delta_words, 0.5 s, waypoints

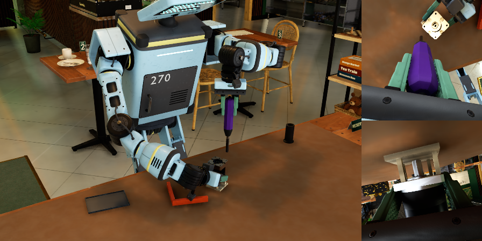R 135 825 1341, 51 43 74, -82 0 57, 60. L 173 573 1375, -1 100 -3, -100 0 9, 32. Camera 870, 0 40 91, 100 1 0

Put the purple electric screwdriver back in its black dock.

R right 1 down 1 near 1 tipaway 0 open 21 L right 84 down 6 away 85 cw 10 close 6
